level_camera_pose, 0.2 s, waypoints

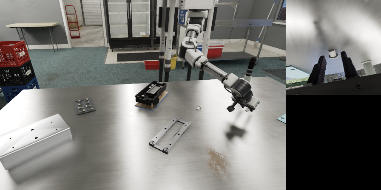R 556 496 779, 56 72 41, -58 0 81, 34. Base. Camera 520, 0 47 88, 100 1 0
R639624445556572541442500581034 B500500500

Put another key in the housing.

R638617445553576538442500581034
